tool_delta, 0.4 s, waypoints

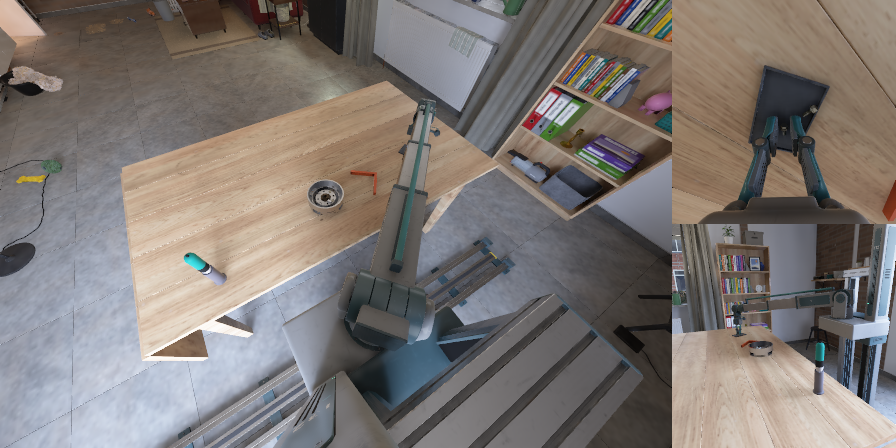R 403 819 970, 0 100 0, -27 0 -96, 16. Base. Camera 844, 0 85 52, 100 0 0

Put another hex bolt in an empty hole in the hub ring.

R500500488501477500500 B500500500
